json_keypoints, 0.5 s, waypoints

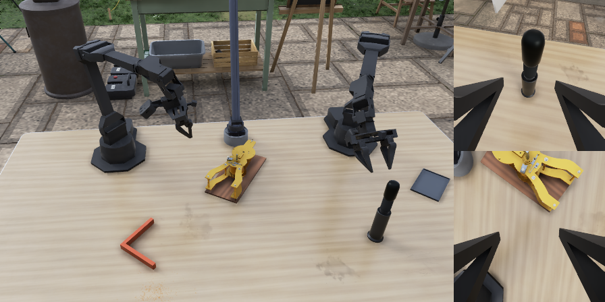R 245 -196 228, -3 26 -96, 99 11 0, 65. L 484 354 218, 74 10 -66, 13 -99 0, 56. Camera 1282 -183 918, -79 9 -60, 11 99 0
{"right": {"points": [248.3, -226.9, 343.4, 203.0, -200.4, 227.5, 287.0, -190.7, 227.8]}, "left": {"points": [394.7, 342.0, 296.7, 489.2, 316.7, 217.5, 478.9, 392.0, 217.7]}}

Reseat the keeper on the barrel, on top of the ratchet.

{"right": {"points": [241.4, -170.5, 324.9, 206.9, -142.7, 208.3, 274.2, -146.8, 207.0]}, "left": {"points": [394.9, 341.9, 297.6, 488.9, 316.4, 217.9, 478.7, 391.7, 218.1]}}
